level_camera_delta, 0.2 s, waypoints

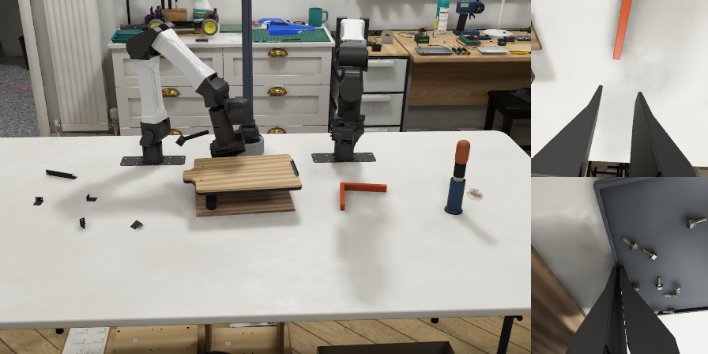R -136 819 1690, 20 98 -2, -7 4 100, 3. L 218 672 1541, -3 98 -18, 99 0 -12, 30. Camera 835, 0 44 90, 100 0 0

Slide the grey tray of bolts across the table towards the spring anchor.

R469500491500493500497 L500500500500501500500
